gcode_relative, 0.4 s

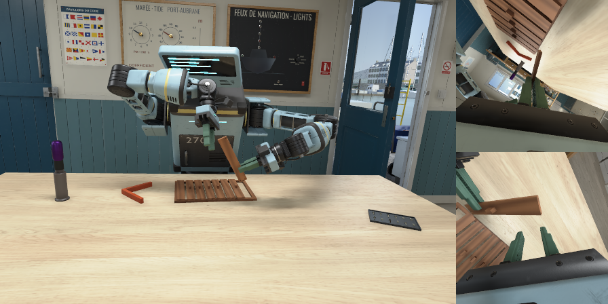R 545 -6 990, 57 4 -82, 77 -38 51, 34. L 519 111 901, -9 -89 -44, 92 9 -39, 4. Base. Camera 1498 -50 1194, -97 11 -23, 10 99 4

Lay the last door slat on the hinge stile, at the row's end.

T2 G91 G1 X24.7 Y-65.6 Z8.0 A-3.7 B25.3 C-1.2 S0.0
